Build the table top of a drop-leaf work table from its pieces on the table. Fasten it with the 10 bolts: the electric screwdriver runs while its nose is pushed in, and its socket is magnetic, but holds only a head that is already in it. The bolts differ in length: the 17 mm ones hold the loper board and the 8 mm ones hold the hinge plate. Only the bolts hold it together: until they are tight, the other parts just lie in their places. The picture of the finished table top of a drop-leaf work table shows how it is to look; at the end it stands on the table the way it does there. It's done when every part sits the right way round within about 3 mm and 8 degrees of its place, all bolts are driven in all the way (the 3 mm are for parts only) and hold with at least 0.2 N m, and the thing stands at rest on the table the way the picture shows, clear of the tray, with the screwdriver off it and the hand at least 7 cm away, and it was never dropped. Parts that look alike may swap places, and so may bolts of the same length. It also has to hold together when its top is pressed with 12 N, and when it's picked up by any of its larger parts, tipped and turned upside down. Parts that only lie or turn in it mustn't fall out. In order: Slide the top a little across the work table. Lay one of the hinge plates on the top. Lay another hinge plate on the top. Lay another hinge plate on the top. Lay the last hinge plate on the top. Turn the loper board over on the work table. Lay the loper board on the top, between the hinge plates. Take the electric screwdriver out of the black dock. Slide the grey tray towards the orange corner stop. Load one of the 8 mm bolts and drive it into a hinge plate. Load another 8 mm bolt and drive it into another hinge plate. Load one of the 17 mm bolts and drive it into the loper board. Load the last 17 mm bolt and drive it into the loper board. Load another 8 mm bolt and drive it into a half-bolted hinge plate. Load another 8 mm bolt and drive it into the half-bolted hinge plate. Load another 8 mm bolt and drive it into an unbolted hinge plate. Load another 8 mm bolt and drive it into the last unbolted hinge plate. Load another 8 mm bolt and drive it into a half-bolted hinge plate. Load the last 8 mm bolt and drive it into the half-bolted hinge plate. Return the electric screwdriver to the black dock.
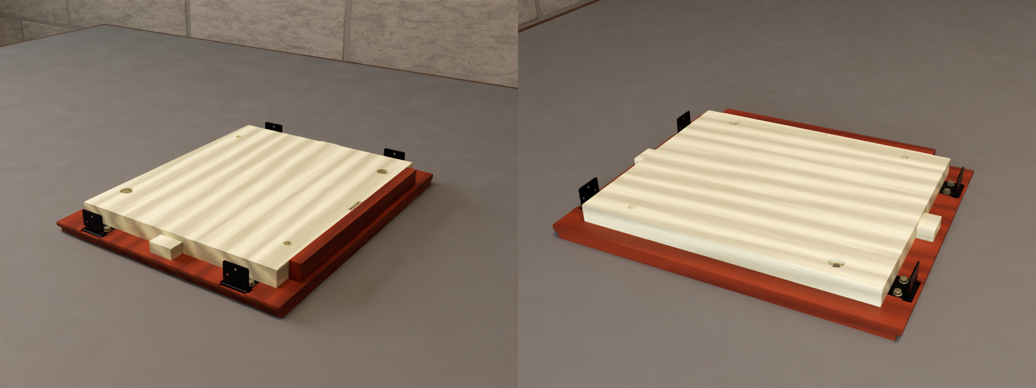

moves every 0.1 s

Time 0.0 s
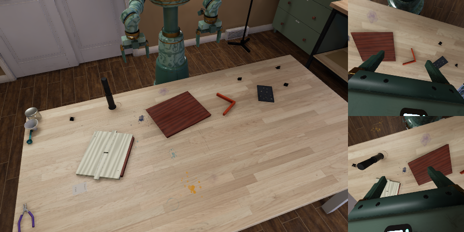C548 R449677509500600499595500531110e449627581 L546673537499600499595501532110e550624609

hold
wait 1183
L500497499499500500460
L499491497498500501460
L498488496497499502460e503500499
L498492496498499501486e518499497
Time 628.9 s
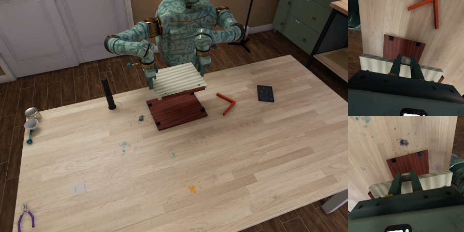C548 R467702480500600499466501594024e417666529 L536703505499600501535501406024e586664554

R499534501 L499533501
R499534501 L500534501
R499534502 L499535501
R499533502 L500534501
R499534502 L500534501
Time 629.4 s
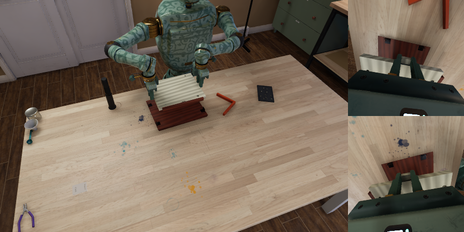C548 R467722480500600500467500594024e415675530 L536722505498600501534501406024e588678553

R499534501 L499534501e499528502
R499533501 L499533501
R499533501 L499533501
R499530500 L499530501
R499524500 L499524502
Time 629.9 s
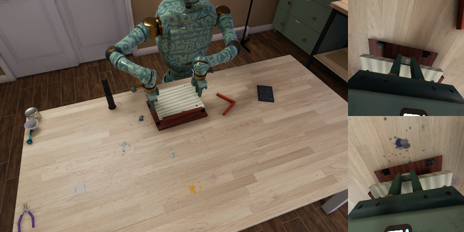C548 R466740480501600500466500594024e414684531 L535740505498600501534501406024e588691555

R499515500 L500516501
R500507501 L500507501
R500501501
hold
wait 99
R500499501 L501500502
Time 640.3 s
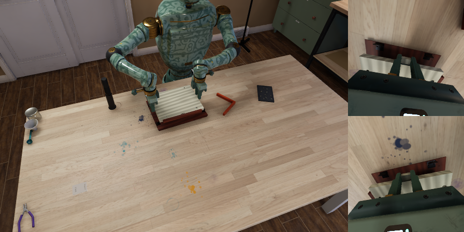C548 R466743480501600500466500594024e414686531 L535743505499600501534501406024e587694555

R500502502 L501502502
R501505502 L501505503
R500507502 L500507504
R500507502 L500507504
R500505502499499500500 L500505504499500500500
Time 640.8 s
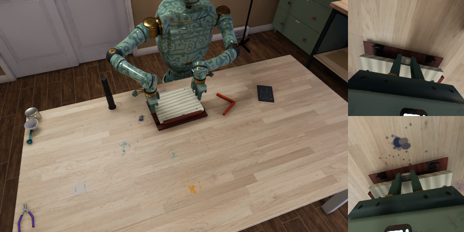C548 R467747481501600500466500594024e414687531 L535747506499600501535501406024e588696556

R500502501 L500502503
hold
L500499501
hold
hold
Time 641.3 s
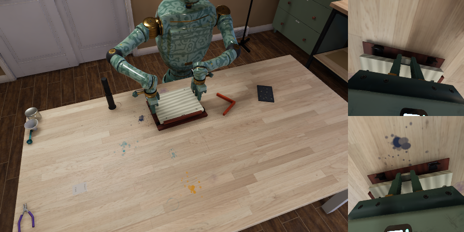C548 R467748481501600499465501594024e414687532 L535748507498600500535501406024e588697556

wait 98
R500501501 L501501501
R500503501 L501504501
R500506501 L500506501
R500508501500500500500 L500507501
R500507501 L500507501
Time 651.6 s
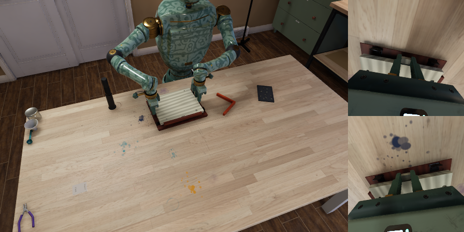C548 R467751481501600499465501594024e414689532 L535751507498600500535501406024e588699557

R500505500 L500506501
R500503500 L500503501
R500501500 L500501501
R500500500 L500500501
hold
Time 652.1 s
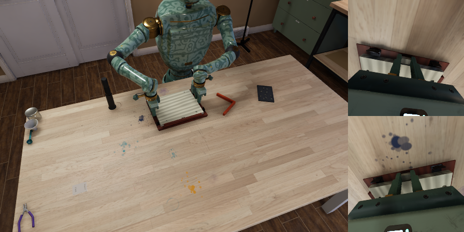C548 R467753481501600499465501594024e415690531 L535754506498600500535501406024e588701557

L501499501
R501498501
R500499502 L500499502
hold
R499499501
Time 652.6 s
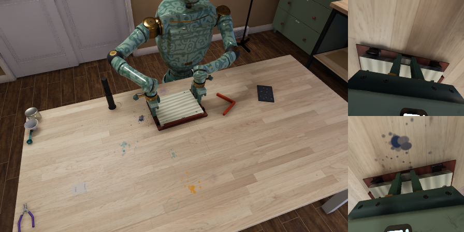C548 R467753481501600499465501594024e415690532 L535754506498600500535500406024e588701557

L499499501
R499500501
R500500501 L500500501
R500500501
R500501501 L500501501
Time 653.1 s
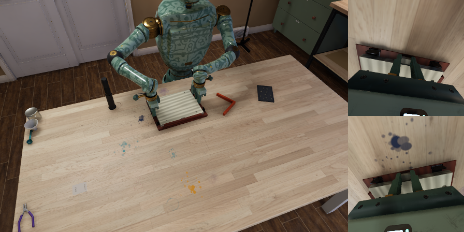C548 R467754481501600499465501594024e415690532 L535754506498600500535501406024e588701557

hold
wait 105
R500499501 L500500501
R500499501500500500516 L500500501500500500516
L500499501
hold
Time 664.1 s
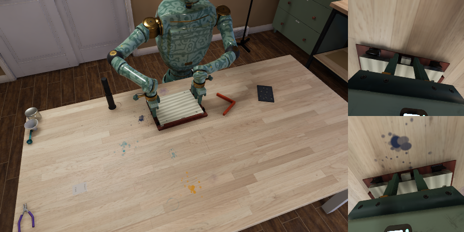C548 R467754481501600499465501594040e415690532 L535754507498600500535501406040e588701557

R500499500
hold
R500498500 L501499501
R500496500 L501496501
R499491500 L501491501
R499486500 L502486501
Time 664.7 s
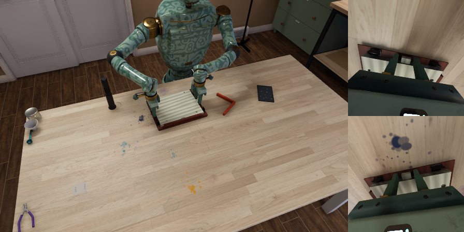C548 R467752481501600499465501594040e415689532 L535752507498600500535500406040e588700557

R499480501 L502480501
R500477501 L501477501
R500480501 L499480501
R499486501 L500486500
R500493501 L500492500
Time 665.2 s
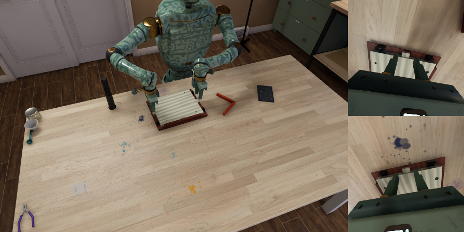C548 R466742481501600499465501594040e414685532 L536743507498600500535500406040e590694555

R500497501
hold
hold
hold
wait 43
R500499500500500500509
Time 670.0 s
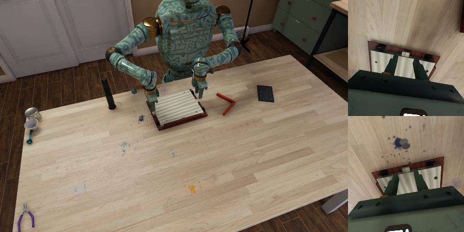C548 R466742481501600499465501594045e414685532 L536742507498600500535501406040e590693555

R497497500500498501500
R491493499500495502512
R482485499499491503500
R473477498499486504500
R467471497500483505500
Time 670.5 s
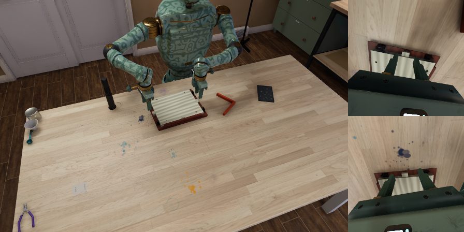C548 R458734480496600498450500587061e411681533 L536742507498600500535501406040e590693555

R464469497501482505500
R464469498501482504500
R463469498502482504504
R463470498502482503500
R465470497502482501497
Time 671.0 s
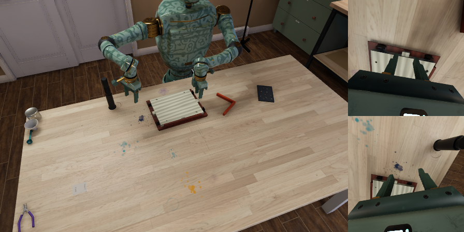C548 R438718478491600498424494565065e405674539 L536742507498600500535501406040e590693555

R465469498503482500500
R465469498503483500500
R465470498502483498500
R465470498502483497500
R466471498501483496500
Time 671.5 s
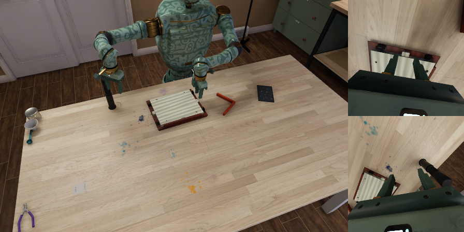C548 R420702477495600500408495538062e402668544 L536742507498600500535501406040e590693555

R469472498501484496500
R475477498500487496500
R484484499500491497500
R492492500500495499500
R497496500e501494500
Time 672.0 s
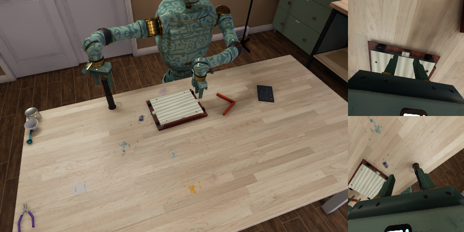C548 R410693476501600500402501521062e402664544 L536742507498600500535501406040e590693555

hold
hold
hold
hold
hold
hold
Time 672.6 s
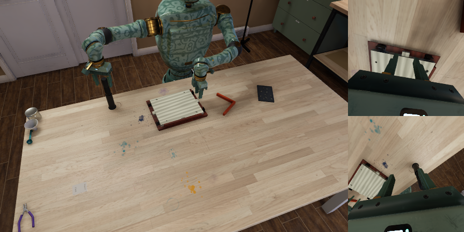C548 R410693476501600500402500521062e402663545 L536742507498600500535501406040e590693556

B498500500
B488500500
B473500500
B459499500
B453499500
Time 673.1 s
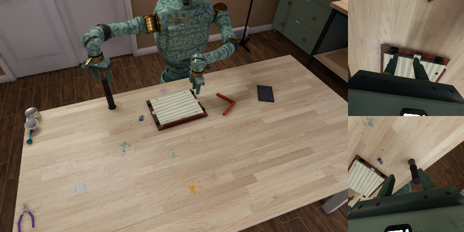C548 R406693488500600500402500521062e398663554 L531742519498600500535501406040e586693565

B457499500
B469499500
B484500500
hold
hold
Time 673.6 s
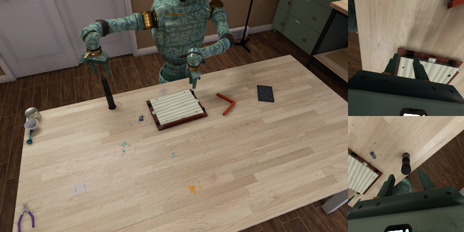C548 R402693498500600500402500521062e394663567 L528742529498600500535501406040e582693578

hold
hold
hold
L500500500
hold
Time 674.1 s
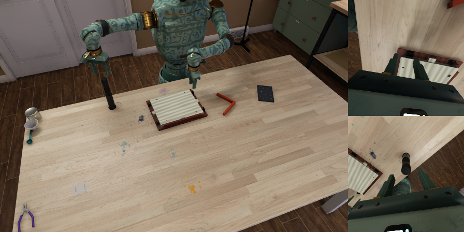C548 R402693498501600500402500521062e394663567 L528742529498600500535501406040e582693578

hold
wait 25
R500500501
R501503502
R501508504
R501512504
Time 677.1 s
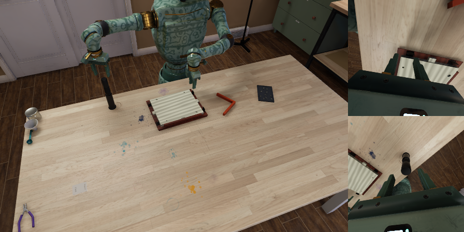C548 R402696499500600500402500521062e393664568 L528742529498600500535501406040e581693578

R501514503
R501513501
R500514501
R500515501
R500517500
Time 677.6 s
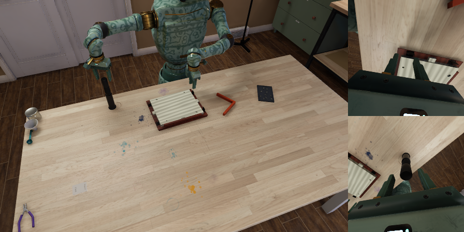C548 R403704500500600500402500521062e391667569 L528742529498600500535501406040e581693578

R500521500
R500524501
R500524502
R500522501
R500518501
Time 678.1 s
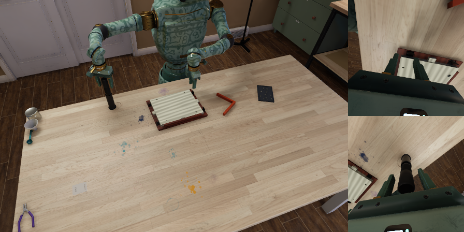C548 R403717500500600500402500521062e390671571 L528742529498600500535500406040e581693578

R500513501
R500508501
R500505501
hold
R500500500
R500500500
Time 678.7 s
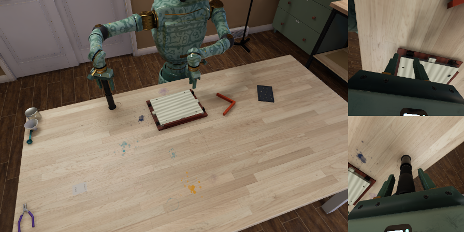C548 R403720500501600500402501521062e389672571 L528742529498600500535500406040e581693578

R500500500500500500460
R500499501500500500460
R500499501500500500460
R501499501500500500467
hold
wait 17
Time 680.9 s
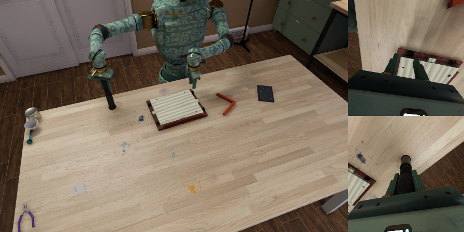C548 R403720500500600500402500521033e389672571 L528742529498600500535501406040e581693578

hold
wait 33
L501499501500500500510
R501497501 L504498501500499500500
R501494501 L508497502500498501526
R501489500 L513496503500496501500
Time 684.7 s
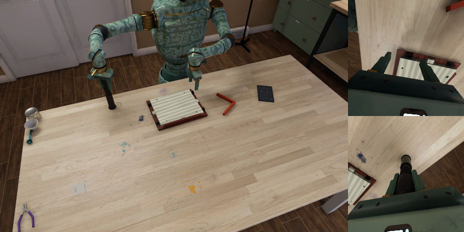C548 R403719500501600500402500521033e389672571 L530741530498600500537501407076e583693578

R500482500 L518495504501495501525
R500474501 L524494505501493501500
R500469502 L528493506501492502508
R500464501 L530493506501492502500
R500461501 L530494506502491502500
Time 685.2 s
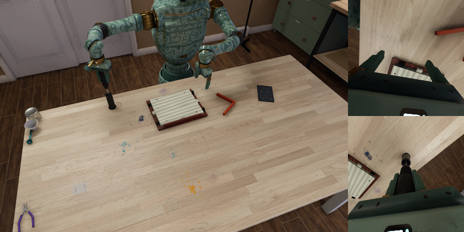C548 R403704500501600500402501521033e391669570 L544738532495600501549503413110e596691582

R500461501 L529495506502491501500
R501461501 L530496506501491501500
R503461501e508478495 L530496506501491501500
R508463503500500500500 L530497506501492501500e522500512
R519468506499499498500e505478502 L530497506501491501500
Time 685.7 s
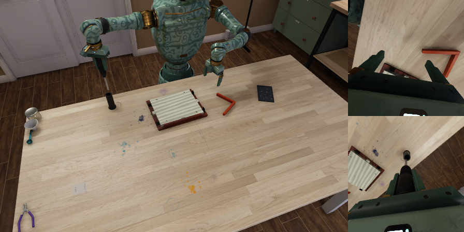C548 R405685501501600500402501521033e394659567 L559737535492600502563506423110e609689588

R530478509499500497500 L531500506501491500500
R539482512498500497500 L531497505501491500500
R544489516498500496500 L532499507501491500500
R546492516499500496500 L531499505501491500500
R546493517500500496500 L531499505500491500500
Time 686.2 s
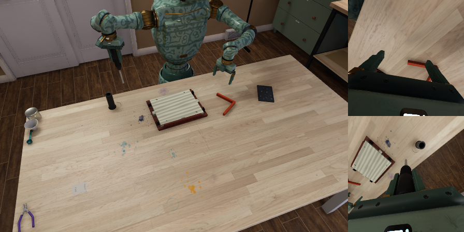C548 R427678507507600497402507521033e394656568 L576736538491600502575508435110e620689596

R546493517500499496500 L531499506500491500500
R547493518500499497500 L532500506501490500500
R547495517500500498500e509496491 L532501506501490500500
R546496516501500498500 L531501505500491499500
R546496516501499498500 L531501505500491499500
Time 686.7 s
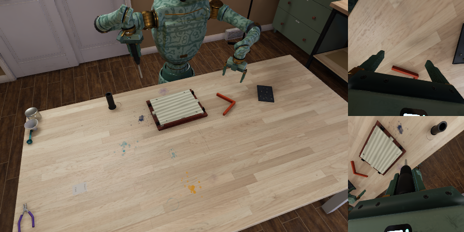C548 R451676516511599498403511520033e398655564 L593737540492600501586508449110e628688604

R546497517 L531501506500491499500
R546498517501500499500 L532502506500491498500
R546498517501500500500 L531502506500491498500
R544499516501500501500 L530502505500491499500
R545500517501500501500 L531503505500491499500
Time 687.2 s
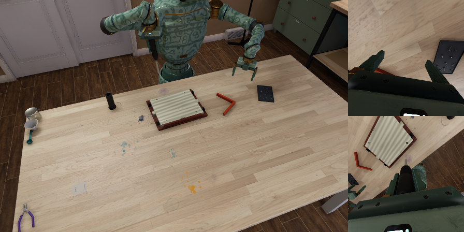C548 R475675525510600499403510520033e409653554 L610738543494600500593506464110e634687611

R545500516501500501500 L530504505500492498500
R545501516501500502500 L530504506500492497500e506504510
R545502516501500503500 L530505506500492497500
R546504517501500503500 L529506506500491498500
R544505516500500504500 L524506505500493498500
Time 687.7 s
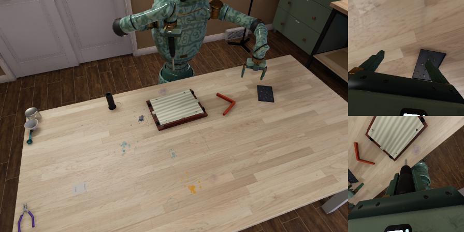C548 R499677533504600501402504520033e429650545 L626741546497600499598502479110e637689617

R538505514500501503500 L519505504500495498500
R528504511500501502500 L513503502500496499500
R517502507500500501500 L507501501
R507500503 L503500501500499499500
hold
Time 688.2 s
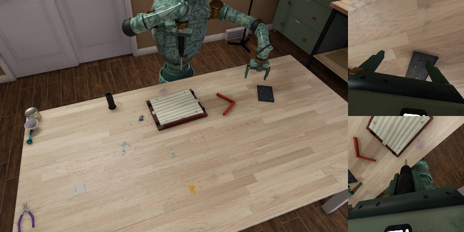C548 R510679537500600500402500521033e442649542 L631743547499600500599501484110e638689619

R500499501
hold
hold
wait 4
B503501500
B506503500
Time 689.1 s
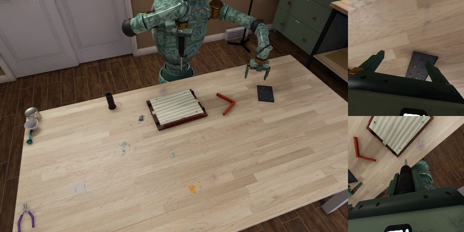C548 R510679537501600500402501521033e442649541 L631742547499600499599500484110e638689618

L500500500 B510504500
B513505500
B516507500
B519508500
B520508500
